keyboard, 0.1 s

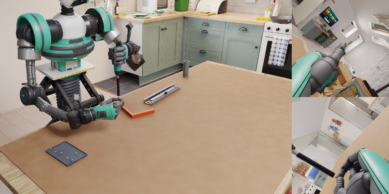R -112 511 1128, 51 -17 85, 85 -4 -52, 0, tips 18 40 107, 19 52 108, 6 45 63, -10 43 56, -22 42 51. L -168 286 1094, -84 -5 -54, -55 3 84, 0, tips 65 -96 79, 22 -47 82, 5 -45 82, -11 -39 79, -29 -51 78. Base. Camera 658, 0 41 91, 100 -1 0

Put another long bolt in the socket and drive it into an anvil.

R> r1
